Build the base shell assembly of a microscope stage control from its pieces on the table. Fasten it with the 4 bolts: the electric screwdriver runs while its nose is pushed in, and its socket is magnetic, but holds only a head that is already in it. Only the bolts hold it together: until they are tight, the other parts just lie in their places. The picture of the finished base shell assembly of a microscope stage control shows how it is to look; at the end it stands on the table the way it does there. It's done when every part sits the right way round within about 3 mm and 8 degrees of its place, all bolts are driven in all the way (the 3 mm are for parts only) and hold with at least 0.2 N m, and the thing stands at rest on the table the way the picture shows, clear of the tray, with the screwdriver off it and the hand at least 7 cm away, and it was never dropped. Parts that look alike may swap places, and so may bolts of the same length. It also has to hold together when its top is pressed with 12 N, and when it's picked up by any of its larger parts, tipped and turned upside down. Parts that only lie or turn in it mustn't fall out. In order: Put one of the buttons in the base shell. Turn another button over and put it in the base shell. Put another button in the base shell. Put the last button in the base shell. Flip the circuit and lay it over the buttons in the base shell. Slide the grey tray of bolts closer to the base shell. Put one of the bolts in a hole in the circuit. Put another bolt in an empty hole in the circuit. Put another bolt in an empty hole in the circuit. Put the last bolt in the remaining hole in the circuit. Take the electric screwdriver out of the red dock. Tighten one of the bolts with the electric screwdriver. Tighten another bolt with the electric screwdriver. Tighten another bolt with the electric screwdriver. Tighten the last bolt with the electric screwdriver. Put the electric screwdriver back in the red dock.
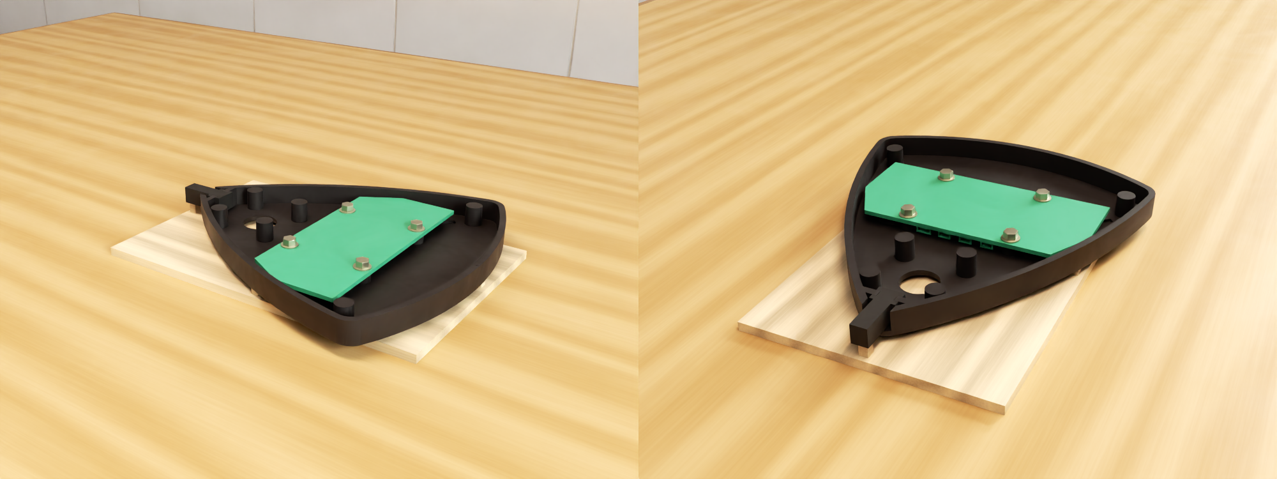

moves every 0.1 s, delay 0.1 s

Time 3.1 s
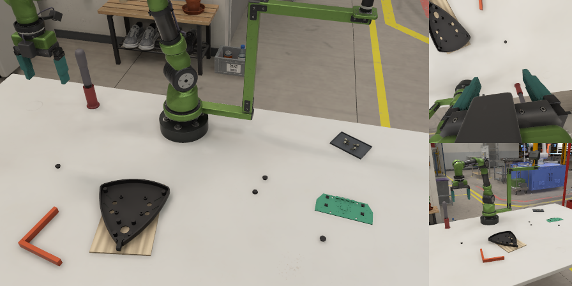C542 R388648474500600500403500523094e457594508

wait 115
R502495499
R505486497
R515484493500502500500
R530491487500505500500
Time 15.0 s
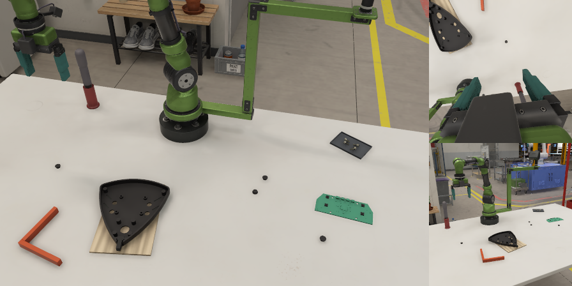C542 R389644473500600500403500524094e458594508

R541499482500506500500
R545501480500506500500
R546502481500507500489
R545503481500507500500
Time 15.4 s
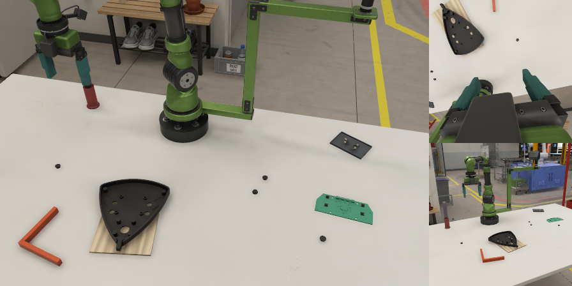C542 R408643465500600500406500533094e468593512

R545503481500507499481
R545504480500507499500
R546505480500507500479
R546505481500508500500
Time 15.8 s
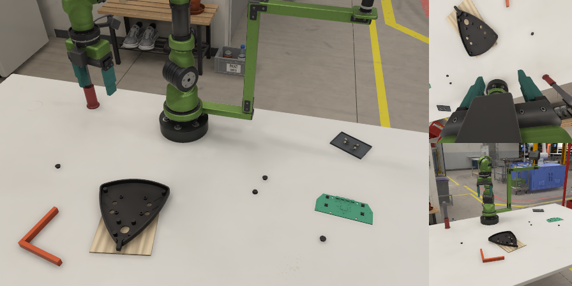C542 R425645458500600500409500542075e476593517

R546506482499508499492
R545507482499507499500
R545508481500507500491
R546509480500508500500
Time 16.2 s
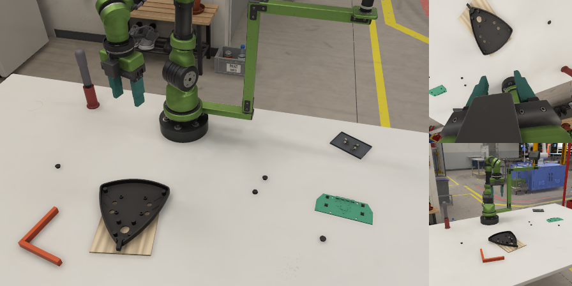C542 R448648449500600500415500553051e480593520

R547509481500508499492
R546508481499508499500
R545508481499508499491
R545509480500508499500
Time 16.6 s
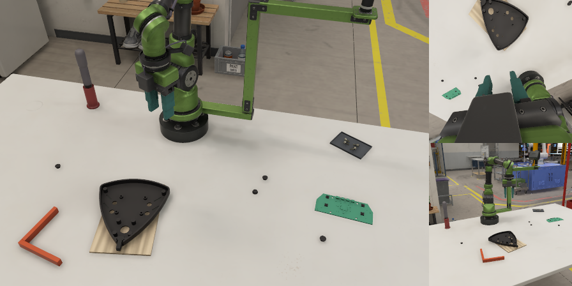C542 R469652440500600500422500563034e479593518

R545510481500508500494
R545511482499508500500
R544512481499508499500
R544512480499508499500
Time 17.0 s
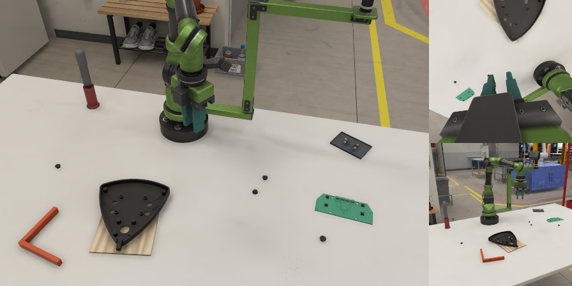C542 R490657432500600500431499572026e474593510

R545512479499508499500e486508460
R545513479500508499500
R543514479500507500500
R543515480499507500500
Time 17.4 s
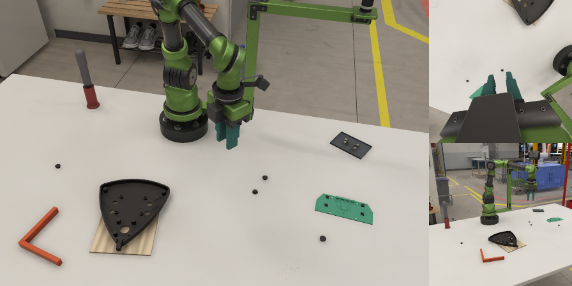C542 R510662423500600501440499580026e469596492

R541515480499508499500
R540517480499508499500
R540519481500508500500
R541521481500507500500
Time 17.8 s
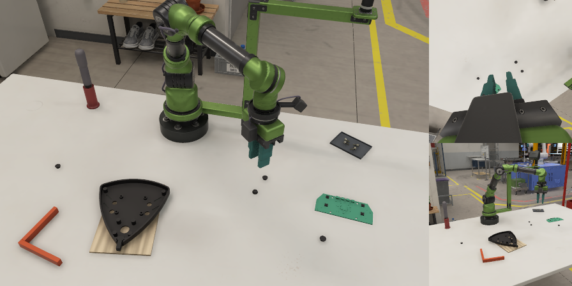C542 R528669415500600500449500586026e475604475

R541523481499507500500
R540525482499507500500
R538527483499507499500
R537530483499507499500
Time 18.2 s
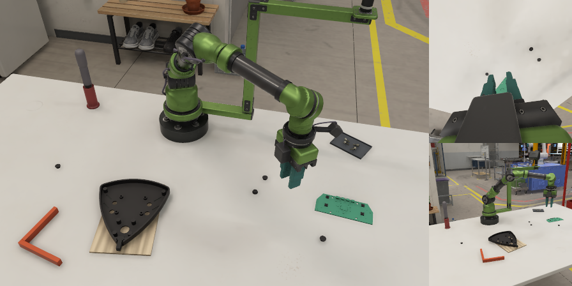C542 R545678409500600501458499591026e488616462

R534532484499506500500
R531535486500506500500
R527539487499505500500
R523544488499505500500
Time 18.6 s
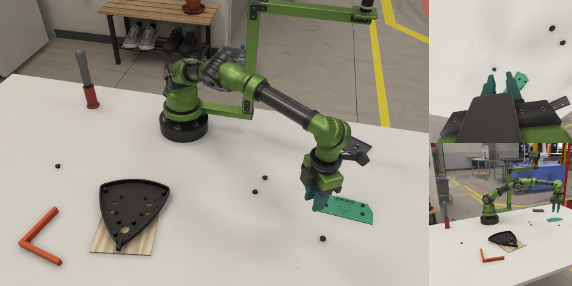C542 R562695402501600501468499595026e503631455

R517545490e518539492
R511543493
R506537495
R502529497
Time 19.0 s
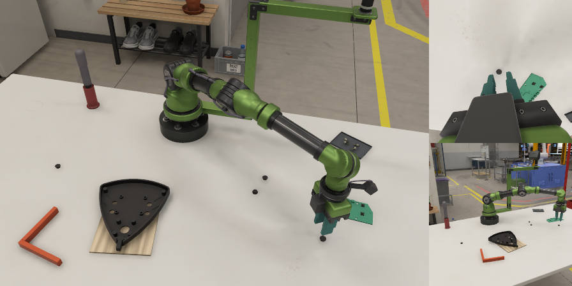C542 R569712400500600501471499596026e512648452

R500519499
R499508499
hold
hold
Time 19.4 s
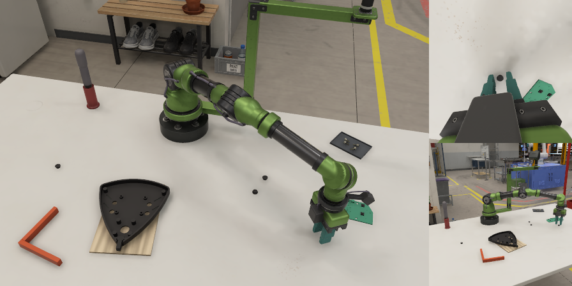C542 R569720399500600500471500596026e513652451

R500500500
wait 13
R500502499
R499505498500501500500
R499507499500501501500
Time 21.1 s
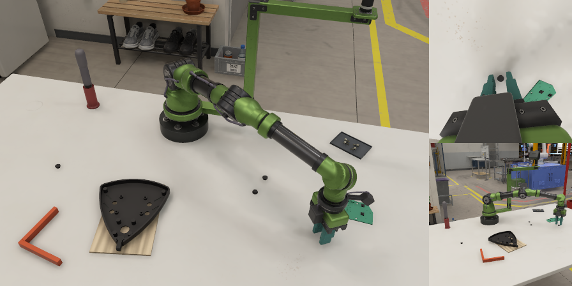C542 R569721398501600500472500596026e513652451

R499507499
R500505500
R500503500
R500502500500500500474
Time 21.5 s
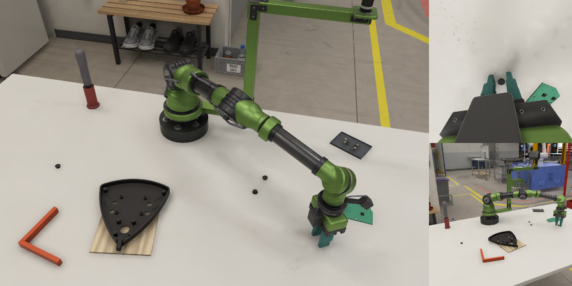C542 R569723398500600500472500596026e513654451

hold
hold
hold
hold
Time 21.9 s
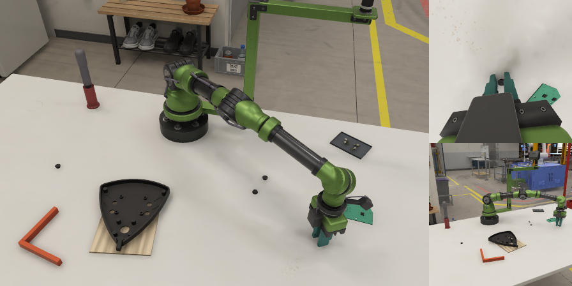C542 R569724398500600500472500596016e513654451

hold
hold
hold
hold
hold
hold
Re507492507
Re507492507
Re507492507
Re507492507
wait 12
R500498500
R497488501
R492478502
R478475504
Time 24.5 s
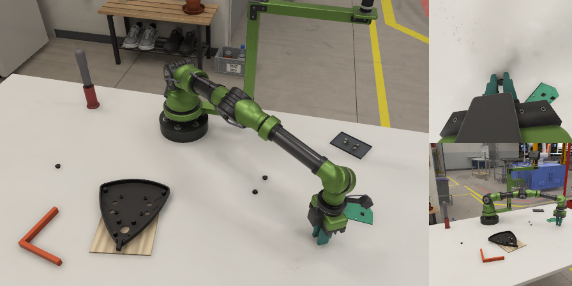C542 R569723398500600500472500596015e513652451

R464478507500501500500
R456483509
R453488510
R452491509e459471505
